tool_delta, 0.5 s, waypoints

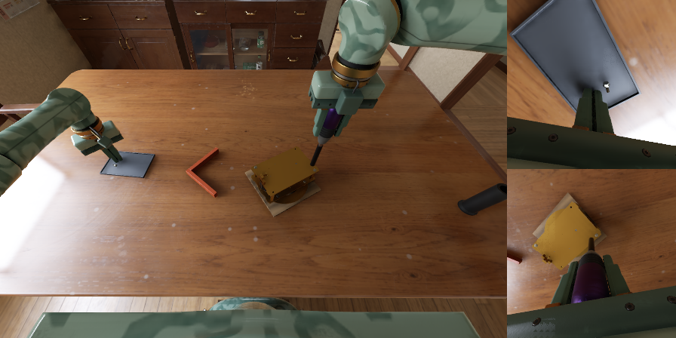R 162 304 317, 0 100 0, 100 0 0, 34. L -460 519 409, 0 100 0, -78 0 -63, 2. Base. Head 0 55. Camera 535, 0 82 57, 100 0 0

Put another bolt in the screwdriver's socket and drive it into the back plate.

R503427483500500500466 L500500491500500500498 B500500500
